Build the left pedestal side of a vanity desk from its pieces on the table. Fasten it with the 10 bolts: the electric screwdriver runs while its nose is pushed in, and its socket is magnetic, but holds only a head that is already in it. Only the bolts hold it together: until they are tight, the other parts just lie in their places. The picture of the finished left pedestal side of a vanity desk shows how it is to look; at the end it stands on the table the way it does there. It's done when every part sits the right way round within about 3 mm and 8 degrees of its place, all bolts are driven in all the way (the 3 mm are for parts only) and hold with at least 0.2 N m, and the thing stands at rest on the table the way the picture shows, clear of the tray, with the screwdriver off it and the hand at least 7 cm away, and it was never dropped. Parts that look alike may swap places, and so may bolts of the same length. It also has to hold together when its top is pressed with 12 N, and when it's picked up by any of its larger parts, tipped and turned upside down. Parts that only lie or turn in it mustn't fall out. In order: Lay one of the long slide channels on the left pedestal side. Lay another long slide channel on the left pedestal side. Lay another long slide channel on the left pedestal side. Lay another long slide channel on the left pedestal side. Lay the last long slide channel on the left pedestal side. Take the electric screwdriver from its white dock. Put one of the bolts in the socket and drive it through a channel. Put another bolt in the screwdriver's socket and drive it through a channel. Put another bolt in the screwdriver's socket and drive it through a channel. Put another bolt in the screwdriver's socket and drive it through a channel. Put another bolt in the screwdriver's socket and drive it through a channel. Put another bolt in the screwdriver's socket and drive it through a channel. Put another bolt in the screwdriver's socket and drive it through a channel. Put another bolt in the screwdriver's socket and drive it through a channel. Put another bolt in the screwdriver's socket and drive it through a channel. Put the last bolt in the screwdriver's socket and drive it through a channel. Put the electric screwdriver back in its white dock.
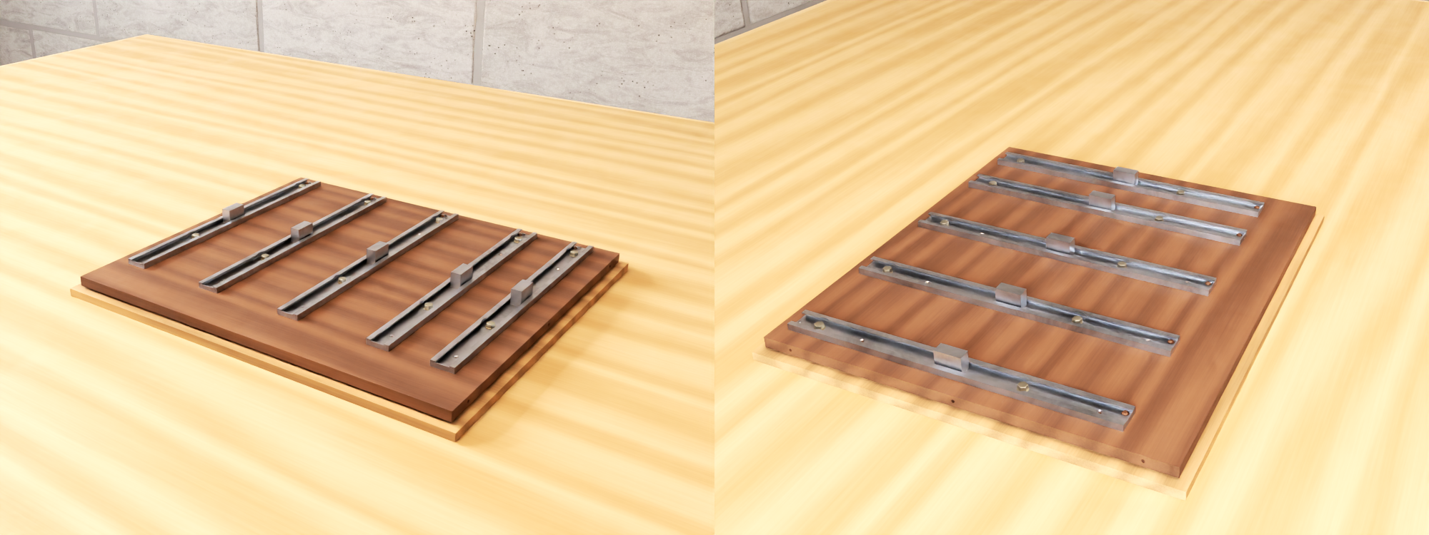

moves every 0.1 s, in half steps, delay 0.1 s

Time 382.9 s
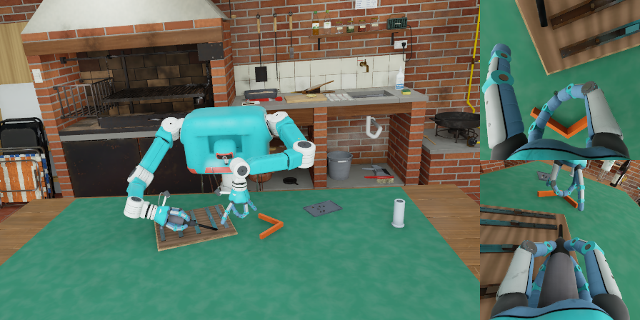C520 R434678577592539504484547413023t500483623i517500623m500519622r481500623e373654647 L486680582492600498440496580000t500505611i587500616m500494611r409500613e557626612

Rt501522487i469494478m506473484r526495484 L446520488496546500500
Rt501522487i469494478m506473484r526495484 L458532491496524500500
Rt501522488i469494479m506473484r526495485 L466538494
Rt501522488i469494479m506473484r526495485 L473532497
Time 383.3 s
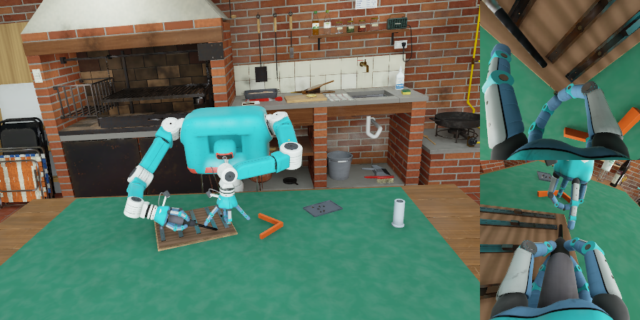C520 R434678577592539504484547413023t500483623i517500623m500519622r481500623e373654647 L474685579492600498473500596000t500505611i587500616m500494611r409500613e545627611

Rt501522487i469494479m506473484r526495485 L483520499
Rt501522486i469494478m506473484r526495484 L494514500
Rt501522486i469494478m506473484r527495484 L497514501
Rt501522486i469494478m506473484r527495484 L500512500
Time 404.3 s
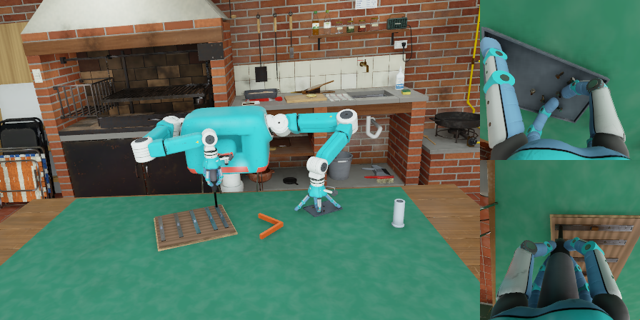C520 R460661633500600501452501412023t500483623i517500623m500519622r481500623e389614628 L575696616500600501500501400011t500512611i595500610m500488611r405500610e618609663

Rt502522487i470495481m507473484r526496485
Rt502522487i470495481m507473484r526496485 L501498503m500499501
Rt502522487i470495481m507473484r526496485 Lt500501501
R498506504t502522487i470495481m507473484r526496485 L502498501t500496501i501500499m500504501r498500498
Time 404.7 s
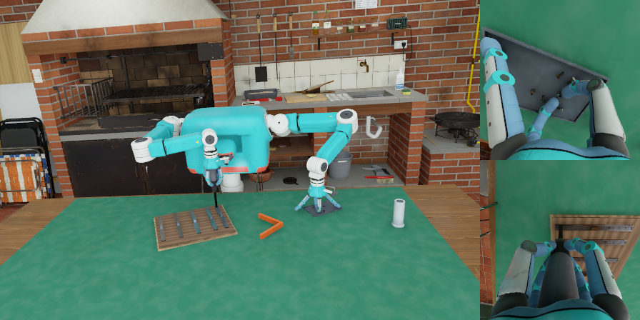C520 R460661633500600501452501412023t500483623i517500623m500519622r481500623e389614628 L575696616500600501500501400012t500513611i595500610m500487611r405500610e618609664

Rt502522487i470495481m507473484r526496485 L502500501m500505500
Rt502522487i470495481m507473484r526496485 Lt500495500
Rt502522487i470495481m507473484r526496485 Lt500495500m500505500
Rt502522487i470495481m507473484r526496485 Lt500495500m500505500
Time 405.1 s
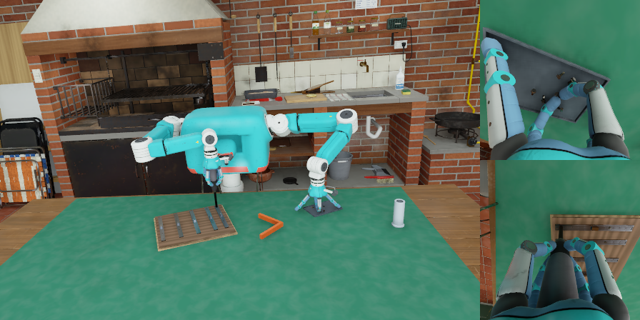C520 R460661633500600501452501412023t500483623i517500623m500519622r481500623e389614628 L575696616500600501500501400002t500508611i594500610m500492611r406500610e618609664

Rt502522487i470495481m507473484r526496485
Rt502522487i470495481m507473484r526496485 Lt500500499m500501499r499500499
Rt502522487i470495481m507473484r526496485 Lt500499498i499500500m500502497r501500500
Rt502522487i470495481m507473484r526496485 Li498500501r502500501
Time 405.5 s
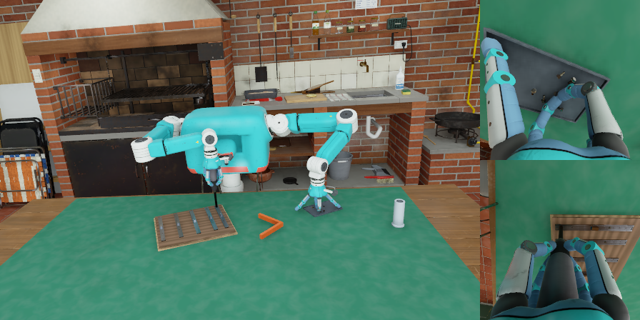C520 R460661633500600501452501412023t500483623i517500623m500519622r481500623e389614628 L575696617500600501500501400000t500505611i594500610m500494611r406500611e618609664

Rt502522487i470495481m507473484r526496485 Lt500498499i498500502m500503498r502500501e502510505
Rt502522487i470495481m507473484r526496485 Lm500503499
R497506501t502522487i470495481m507473484r526496485 Li499500501r499500499
Rt502522487i470495481m507473484r526496485 Lr499500499
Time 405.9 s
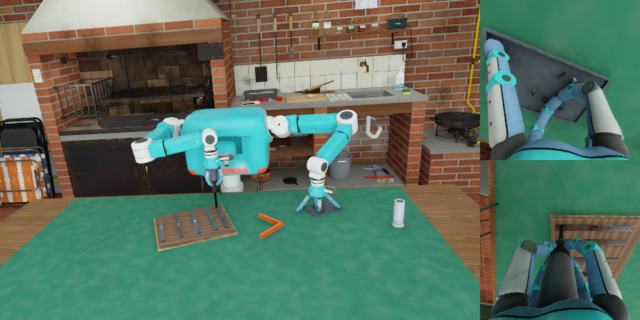C520 R460661633500600502452501412023t500483623i517500623m500519622r481500623e389615628 L575696617500600501500501400000t500505610i593500612m500494610r410500614e619610664

Rt502522486i470495480m507473484r526496485
Rt502522486i470495480m507473484r525496485
Rt502522486i470495480m507473484r525496485
Rt502522487i470495481m507473484r525496485
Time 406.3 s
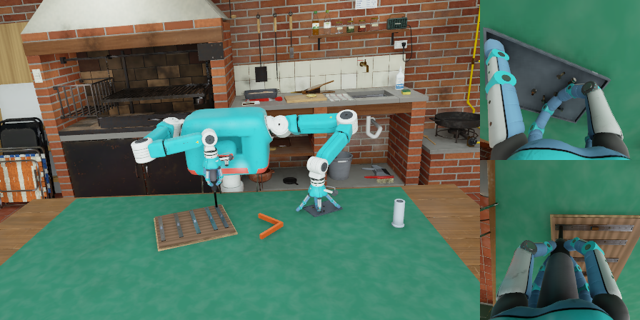C520 R460661633500600501452501412023t500483623i517500623m500519622r481500623e389615628 L575696616500600501500501400000t500505610i593500612m500494611r411500614e619610664

Rt502522487i470495481m507473484r526496485
Rt502522487i470495480m507473484r526496485
Rt502522487i470495480m507473484r526496485
R499504502t502522487i470495480m507473484r525496485 L500498500
R499500502t502522487i470495480m507473484r525496485 L497488501
R499492502t502522487i470495480m507473484r525496485 L496474500
R499476502t502522487i470495480m507473484r525496485 L490454498
R498462499t502522487i470495480m507473484r526496485 L483438495500502500500i499500501
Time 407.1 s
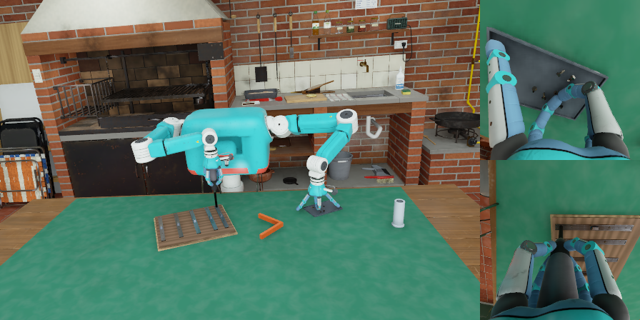C520 R460660633499600502452501412023t500483623i517500623m500519622r481500623e389615628 L574693617500600501500501400000t500505611i592500613m500494611r412500615e619609665

R489452489500500494500t502522487i469495480m507473484r526496485 L468434489500512500500m500503498r497500498
R475458477501500483500t502522486i469495479m507473483r526496485 L450442484499526502500
R458478456502500470500t502522486i469495479m507473484r526496485 L433458474499548502500
R447500439502500460500t502522486i469495478m507473483r526496485 L420476469499568502500
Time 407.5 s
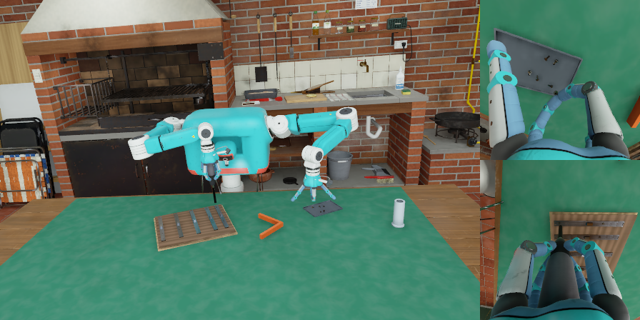C520 R458652630505600502452504412023t500483623i517500623m500519622r481500623e384612629 L568681614499600500490500400000t500505611i591500613m500494611r411500615e618607662

R441514428502500453500t502522487i469495479m507473484r525496485 L407490463499582502500
R436518424501500451500t502522487i469495479m507473484r525496485 L399498462498588504500
R435520421502500449500t502522487i469495479m507473484r525496485 L399500462497590503500
R435520421502500449500t502522486i468495478m507473483r525496485 L401498463495592502500e432536418
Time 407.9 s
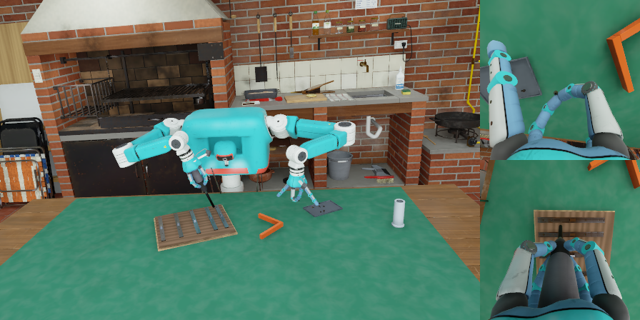C520 R446655615538593504456521413023t500483623i517500623m500519622r481500623e362624640 L548679606497600501437499422000t500505611i591500613m500494611r409500614e610620646

R435524423500500448500t502522486i468495478m507473483r525496485 L401496463495592502500
R436528426500502448500t502522487i469495479m507473484r525496486 L400494465495590502500
R438528424499502450500t502522487i469495479m507473484r525496485 L401496467495590502500
R444526422499500450500t502522487i469495479m507473484r525496485 L403496468495590502500
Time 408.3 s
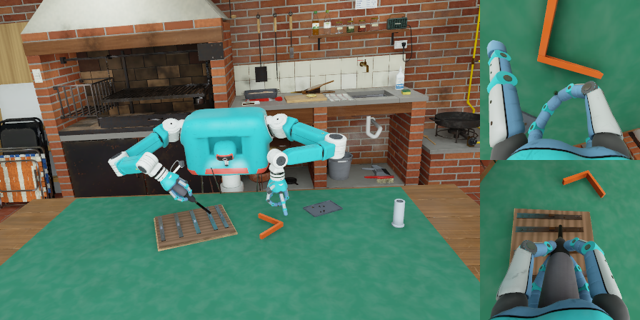C520 R433660598571571504467538413023t500483623i517500623m500519622r481500623e353638652 L526679598496600500402496480000t500505611i591500613m500494611r409500613e594627629

R458530428501498457500t502522487i469495479m507473484r525496486 L405496469494592504500
R477536441499500465500t502522486i469495478m507473483r525496485 L405498469492592503500
R508538460498500478500t502522486i469496478m507473483r525496485 L403500468492592503500
R533540479500500489500t502522486i469496478m507473483r525496485 L400504469493590501500
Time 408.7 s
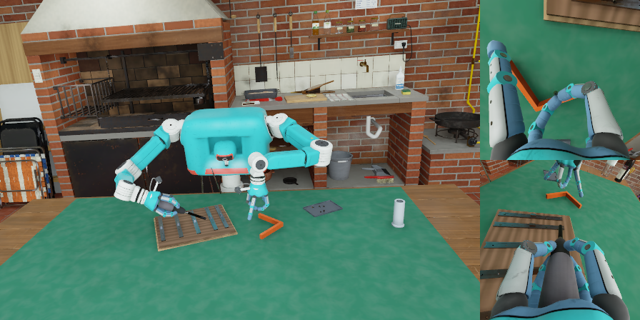C520 R424667582590544504482547413023t500483623i517500623m500519622r481500623e360648651 L504678591494600499412495547000t500505611i591500613m500494611r409500613e576628617

R543536490t502522487i469495479m507473484r525496485 L405502469491584501500
R541534495t502522487i469495479m507473483r525496485 L410502467490576502500
R532524496t502522487i469495479m507473484r526496485 L421514471493558501500
R520512498t502522487i469495479m507473484r525496485 L435530479496538500500
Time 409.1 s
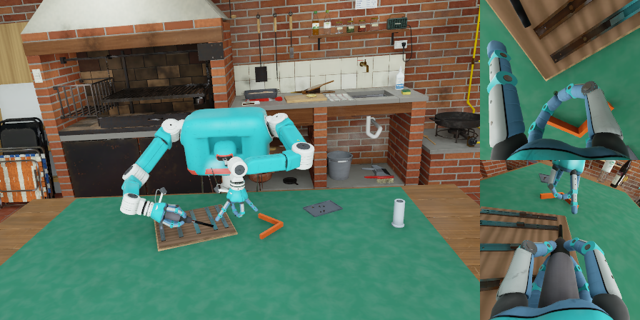C520 R432676578592539505484548414023t500483623i517500623m500519622r481500623e369653647 L483680584492600498457498590000t500505611i591500613m500494611r409500613e555628611

R511502500t502522487i469495479m507473484r525496485 L450538484497518501500
Rt502522487i469496479m507473483r525496485 L464538487
Rt502522487i469496479m507473483r525496485 L477528493
Rt502522487i469496479m507473483r525496485 L486518496
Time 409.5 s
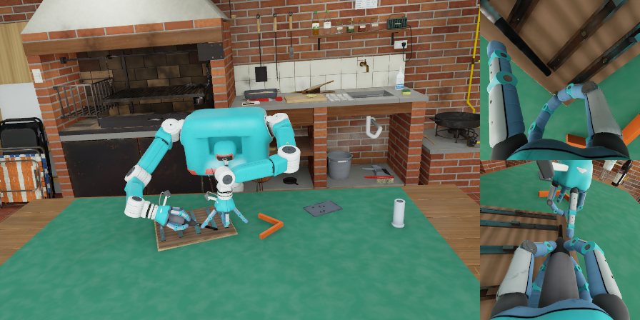C520 R435678578592539504484548414023t500483623i517500623m500519622r481500623e371653647 L472688579492600498473499596000t500505611i591500613m500494611r409500613e542631611

Rt502522487i469496479m507473484r525496485 L496512500
Rt502522487i469496479m507473484r525496485 L499512502
Rt502522487i469496479m507473483r525496485 L499510502
Rt502522487i469496479m507473483r525496485 L499506502
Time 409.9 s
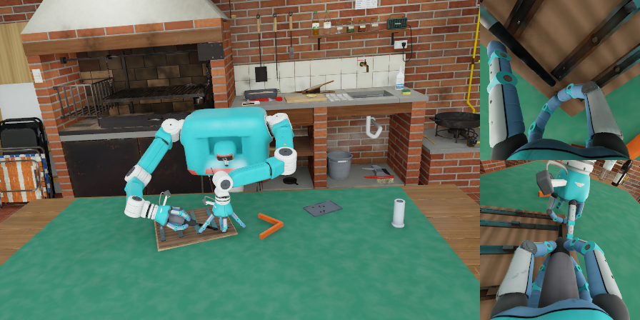C520 R435678578592540504484548414023t500483623i517500623m500519622r481500623e371653647 L470692579491600498473500596000t500505611i591500613m500494611r409500613e540632611

Rt502522487i469496479m507473483r525496485 L501502503
Rt502522487i469496479m507473483r525496485
Rt502522487i469496479m507473483r525496485
Rt502522487i469496479m507473483r525496485
Rt502522487i469496479m507473483r525496485
Rt502522487i469496479m507473483r525496485
Rt502522487i469496479m507473483r525496485
Rt502522487i469496479m507473483r525496485
Rt502522487i469496479m507473483r525496485
Rt502522487i469496479m507473483r525496485
Rt502522487i469496479m507473483r525496485
Rt502522487i469496479m507473483r525496485
Rt502522487i469496479m507473483r525496485
Rt502522487i469496479m507473483r525496485
Rt502522487i469496479m507473483r525496485
Rt502522487i469496479m507473483r525496485
Rt502522487i469496479m507473483r525496485
Rt502522487i469496479m507473483r525496485
Rt502522487i469496479m507473483r525496485
Rt502522487i469496479m507473483r525496485
R502496501t502522487i469496479m507473483r525496485
R505498498t502522487i469496479m507473483r525496485
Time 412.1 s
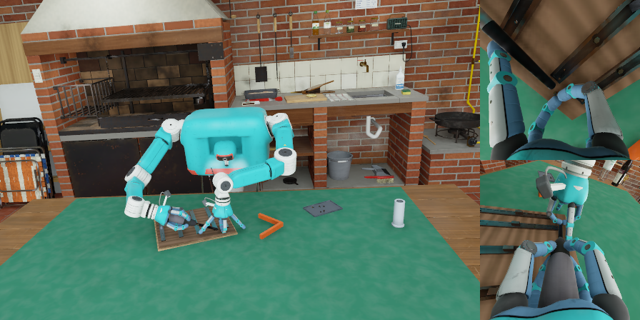C520 R435678578592539504484548414023t500483623i517500623m500519622r481500623e371653647 L470693579491600498473500596000t500505610i591500613m500494611r409500613e540633611

R509500495t502522487i469496479m507473483r526496485
R508500497t502522487i469496479m507473483r526496485
R506500500t502522487i469496479m507473483r525496485
R506502502t502522487i469496479m507473483r525496485
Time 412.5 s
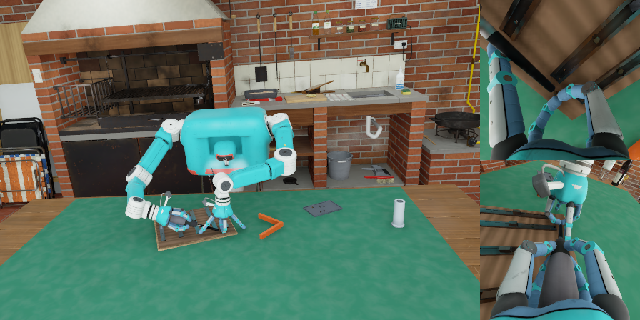C520 R436679577592539504484548414023t500483623i517500623m500519622r481500623e372653646 L470693579491600498473500596000t500505610i591500613m500494611r409500613e540633611

R506502502t502522487i469496479m507473483r525496485
R506500500t502522487i469496479m507473483r526496485
R504500500t502522487i470496479m507473483r526496485
R503498499t502522487i470496480m507473483r526496485
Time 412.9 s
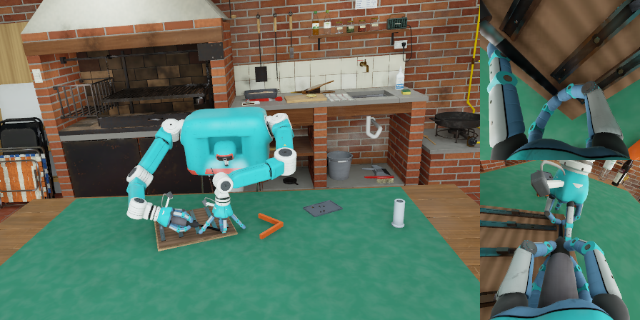C520 R437680577592539504484548414023t500483623i517500623m500519622r481500623e373654646 L470693579491600498473500596000t500505610i591500613m500494611r409500613e540633611

R503498499502500501500t502522487i470496480m507473483r526496485
R503496499514506502500t502522487i470496480m507473483r526496485
R503496499528512501500t502522487i470496480m507473483r526496485
R502498501540518502500t502522487i470496480m507473483r526496485
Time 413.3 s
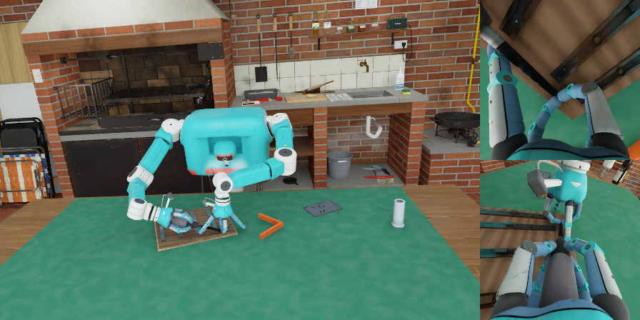C520 R437680576592539505482551416023t500483623i517500622m500519622r481500623e374653645 L470693579491600498473500596000t500505610i591500613m500494611r409500613e540633611

R501498503549520503500t502522487i470496480m507473483r526496485
R501498503549520501500t502522487i470496480m507473483r526496485
R501498503549522501500t502522487i470496480m507473483r526496485e494494500
R502498501551522502500t502522487i470496480m507473483r526496485
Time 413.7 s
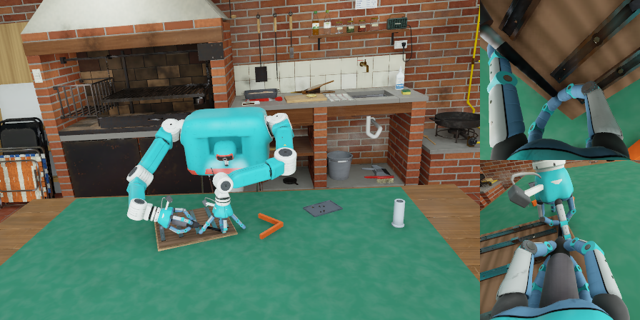C520 R437680576592538505472576441023t500483623i517500623m500519622r481500623e374653645 L470693579491600498473500596000t500505610i591500613m500494611r409500613e540633611

R502496501551522502500t502522487i470496480m507473483r526496485
R502498501551522502500t502521487i470496480m507473483r526496485
R501498503551522502500t502521487i470496480m507473483r526496485
R503496503551522502500t502521487i470496480m507473483r526496485
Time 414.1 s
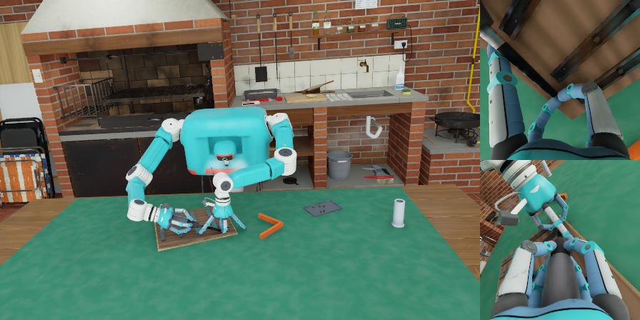C520 R437680576593537505464591479023t500483623i517500623m500519622r481500623e373652645 L470693579491600498473500596000t500505610i591500613m500494611r409500613e540633611

R503496503549520501500t502521487i470496480m507472483r526496485
R503496503547518502500t502521487i470496480m507472483r526496485
R503496503542518502500t502521487i470496480m507472483r526496485
R502494505536516502500t502521488i470496481m507472483r526496485e488494502
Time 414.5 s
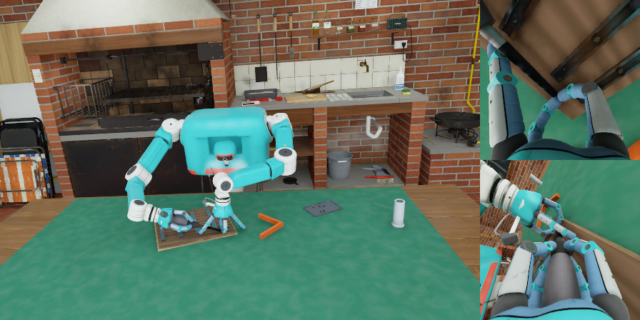C520 R438680577593536504463591519023t500483622i517500623m500519622r481500623e372651645 L470693579491600498473500596000t500505610i591500613m500494611r409500613e540633611

R502496505523510501500t502521488i470496481m507472483r526496485
R502494505494496500500t502521488i470496480m507472483r526496485
R502496505463484500500t502521488i469496479m507472483r526496485
R504496506442476500500t502521487i469496479m507472483r526496485
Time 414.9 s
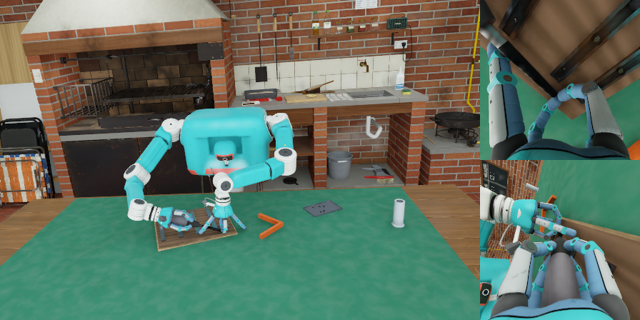C520 R438680577593536504465587534023t500483623i517500623m500519622r481500623e371651645 L470693579491600498473500596000t500505610i591500613m500494610r409500613e540633611

R504496506431470499500t502521487i469496479m507472482r526496485
R503496503427468498500t502521487i470496480m507472483r526496485
R503496503425468497500t502522487i470496481m507472483r526497485
R503496503427470498500t502521488i470496481m507472483r526497485
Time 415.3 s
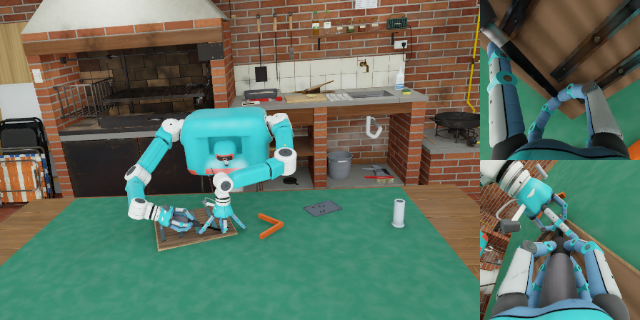C520 R438679578593538505464592483023t500483622i517500623m500519622r481500623e372652646 L470693579491600498473500596000t500505610i591500613m500494610r409500613e540633611

R504496502427470498500t502521487i470496480m507472482r526497484e503502499
R503496499429470499500t502522487i470496480m507472483r526497485
R503496499435472499500t502522487i470496480m507472483r526497485
R498496499451478499500t502521488i470496480m507472483r526497485
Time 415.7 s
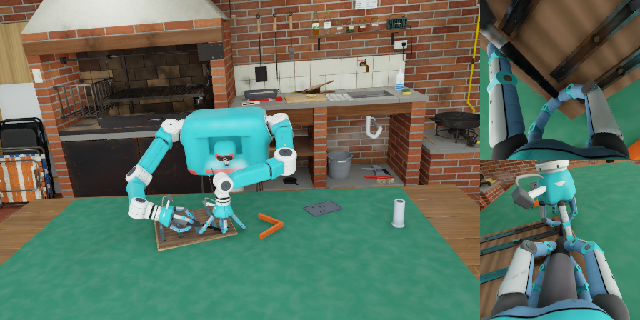C520 R438679578592539504474568432023t500483623i517500623m500519622r481500623e372653646 L470693579491600498473500596000t500505610i591500613m500494610r409500613e540633611

R494494500468486500500t502521487i469496479m507472482r526497484
R489492500485494500500t502522487i469496479m507472483r526497485
R486490498t502522487i469496479m507472483r526497485
R481490499t502522487i469496480m507472483r526497485
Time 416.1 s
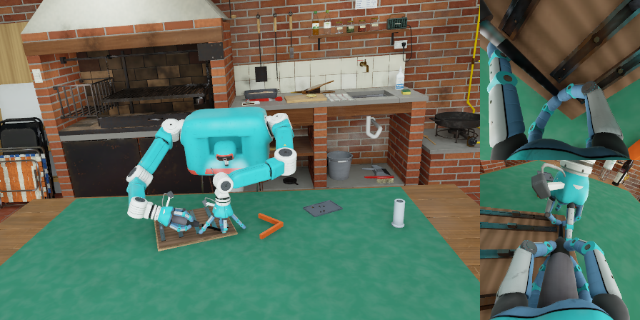C520 R437679577592540505484548414023t500483623i517500623m500519622r481500623e373654646 L470693579491600498473500596000t500505610i591500613m500495610r409500613e540633611

R479490498t502522487i469496479m507472483r526497485
Rt502522487i469496479m507472483r526497485
R496494500t502522487i469496479m507472483r526497485
Rt502522487i469496480m507472483r526497485
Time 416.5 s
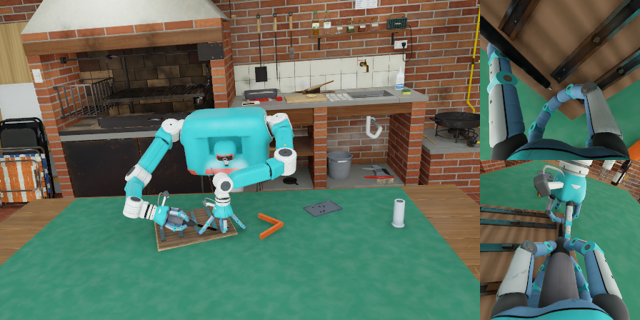C520 R433678577592540504484548414023t500483623i517500623m500519622r481500623e371653646 L470693579491600498473500596000t500504610i591500613m500495610r409500613e540633611

Rt502522487i469496480m507472483r526497485
Rt502522487i469496479m507472482r526497484
Rt502522487i469496479m507472483r526497485
Rt502522487i469496479m507472483r526497485
Rt502522487i469496479m507472483r526497485
Rt502522487i469496479m507472483r526497485
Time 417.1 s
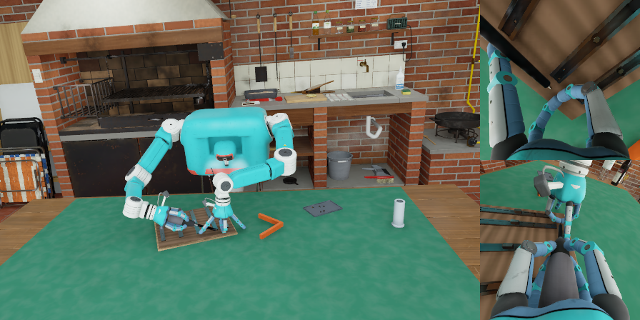C520 R433678577592540504484548414023t500483623i517500623m500519622r481500623e371653646 L470693579491600498473500596000t500504610i591500613m500495610r409500613e540633611

Rt502522487i469496479m507472483r526497485
Rt502522487i469496479m507472483r526497485
Rt502522487i469496479m507472482r526497484
Rt502522487i469496479m507472482r526497484
Rt502522487i469496479m507472482r526497484
Rt502522487i469496479m507472482r526497484
Rt502522487i469496479m507472482r526497484
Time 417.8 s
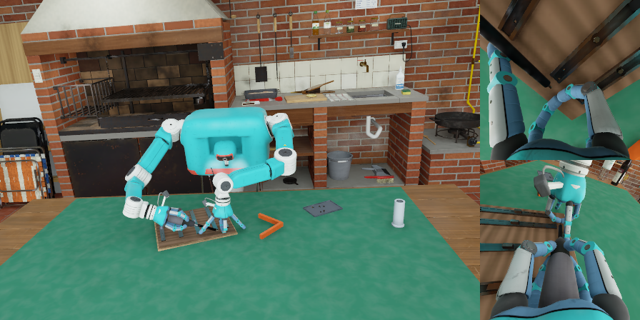C520 R433678577592540504483548414023t500483623i517500623m500519622r481500623e371653646 L470693579491600498473500596000t500504610i591500613m500495610r409500613e540633611

Rt502522487i469496479m507472482r526497484
Rt502522487i469496479m507472482r526497484
Rt502522487i469496479m507472482r526497484
Rt502522487i469496479m507472482r526497484
Rt502522487i469496479m507472482r526497484
Rt502522487i469496479m507472482r526497484
Rt502522487i469496479m507472482r526497484
Rt502522487i469496479m507472482r526497484
Rt502522487i469496479m507472482r526497484
Rt502522487i469496479m507472482r526497484
Rt502522487i469496479m507472482r526497484
Rt502522487i469496479m507472482r526497484
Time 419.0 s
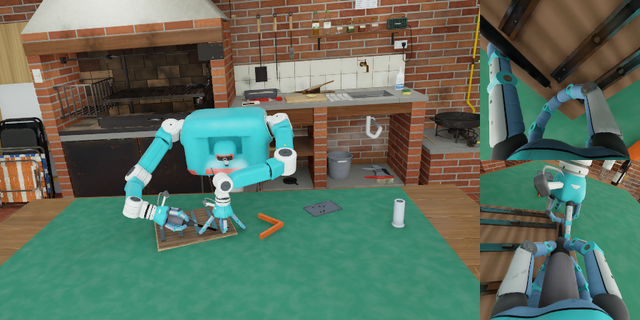C520 R433678577592540504483548414023t500483623i517500623m500519622r481500623e371653646 L470693579491600498473500596000t500504610i591500613m500495610r409500613e540633611

Rt502522487i469496479m507472482r526497484
Rt502522487i469496479m507472482r526497484
R496492500t502522487i469496479m507472482r526497484 L502494501
R486480498t502522487i469496479m507472482r526497484 L501484503t500503500i502500498m500498500r498500498
R475464498499500502500t502522487i469496479m507472482r526497484 L507468503t500506501i504500497m500494501r496500497
R471452501499500508500t502522487i469496479m507472482r526497484 L517452507500502500500t500508501m500492501
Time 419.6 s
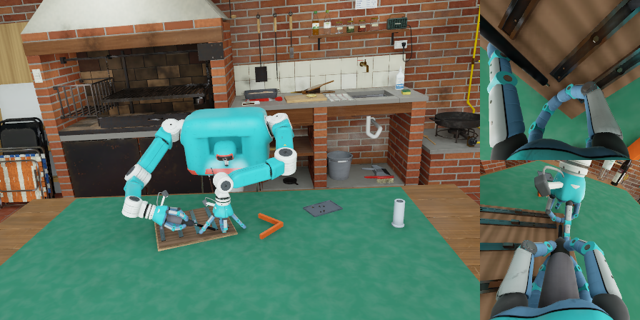C520 R432677576592540504484548414023t500483623i517500623m500519622r481500623e371652646 L470692579491600498473500596000t500505610i591500613m500495610r409500613e540632611

R479446509499498519500t502522487i469496479m507472482r526497484 L532444511
R498440516500498537500t502522487i469496479m507472482r526497484 L550446521498506499500i503500497m500496501r497500497
R514440523499500554500t502522487i469496478m507472482r526497484 L568458528499512497500i503500497r497500497
R527438529496500566500t502522487i469496478m507472482r526497484e483410473 L588474532501516498500i503500497r497500497
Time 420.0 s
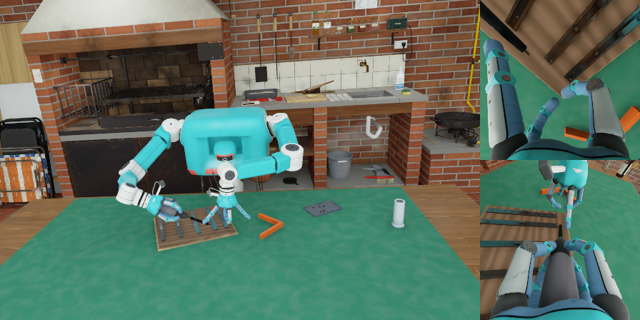C520 R428667578585553505477545413023t500483623i517500623m500519622r481500623e365644645 L477682581492600498475500597011t500512611i593500611m500488611r407500612e549627610

R533440531499498571500t502522487i469496478m507472482r526497484 L598488534501518498500i502500498r498500498
R534440532498500573500t502522487i469496479m507472482r526497485 L599498537500522496500
R534446532498500573500t502522487i469496479m507472482r526497485 L596500540500522496500r496500496
R533450531497500570500t502522487i469496479m507472483r526497485 L596502540500522496500i504500496
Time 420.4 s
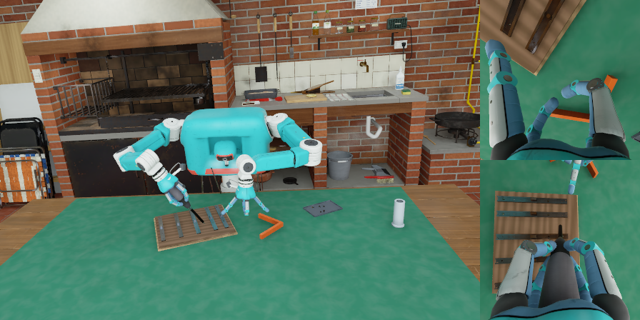C520 R434655584547588504459526413023t500483623i517500623m500519622r481500623e365624638 L497679588493600498489501599012t500513611i592500612m500487611r408500613e569625614

R532462528496500561500t502522487i469496479m507472483r526497485 L599502539499522497500
R524484521499500545500t502522487i469496479m507472483r526497485 L600502540501522498500
R514502512500500526500t502522487i469496479m507472483r526497485 L599502543502522496500
R507512505500500511500t502522487i469496479m507472483r526497485 L599502543500522496500
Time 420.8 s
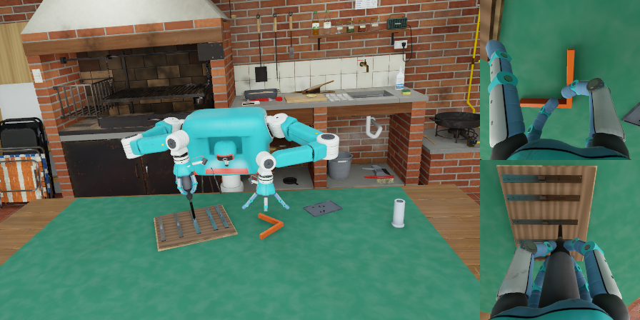C520 R439649589504600502452504412023t500483623i517500623m500519622r481500623e379610630 L518680597495600498506502600012t500513611i592500612m500487611r408500612e589622624

R501512503t502522487i469496479m507472482r526497485 L599498543500522496500
R499506502500500500500t502522487i469496479m507472482r526497485 L602496542502522496500
R499498502t502522487i469496479m507472482r526497485 L600496540502522496500
Rt502522487i469496479m507472483r526497485 L600498540501522498500
